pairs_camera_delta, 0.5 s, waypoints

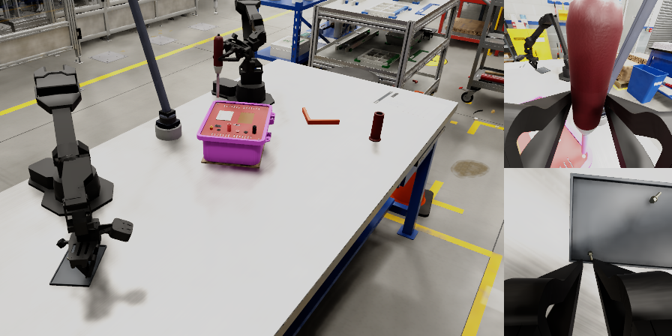R -393 249 1157, -3 86 51, -11 -51 85, 12. L -123 -404 1760, -78 50 -38, -59 -40 70, 34. Camera 852, 3 -86 -52

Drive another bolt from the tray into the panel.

R: position x=+0 y=+0 z=+0 rotation rx=+0.0 ry=+0.0 rz=+0.0 | L: position x=+1 y=-2 z=-2 rotation rx=-0.3 ry=+0.0 rz=-0.1 grip=-10
